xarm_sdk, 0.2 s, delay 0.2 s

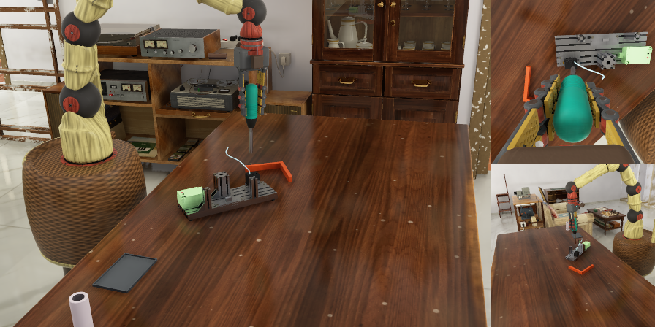R 591 30 281, -4 -2 -100, -74 -67 4, 36. Base. Camera 1085 -1554 809, -29 87 -39, 95 29 -4
arm.set_servo_cartesian([590.9, 30.2, 280.5, 177.5, 0.6, -48.1])
arm.set_gripper_position(229)
base.move(0.0, 0.0, 0.0)

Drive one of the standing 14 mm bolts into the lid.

arm.set_servo_cartesian([559.0, -48.3, 335.4, 174.1, 0.5, -48.1])
arm.set_gripper_position(167)
